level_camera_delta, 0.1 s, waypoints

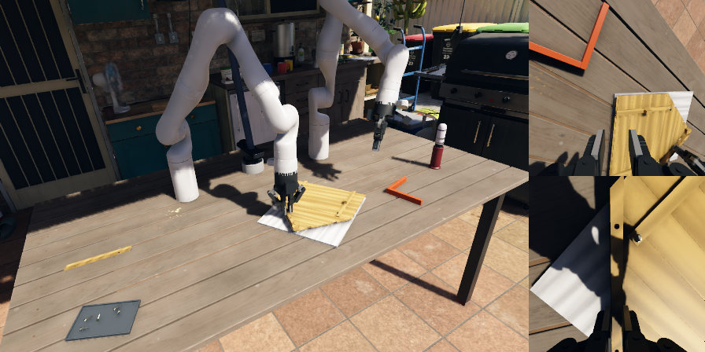R 35 589 894, -1 100 -1, 97 1 23, 9. L 377 451 1063, -24 91 -34, -39 -41 -82, 24. Camera 641, -3 46 89, 100 7 0

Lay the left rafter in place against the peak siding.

R502501499500500500491 L500500500
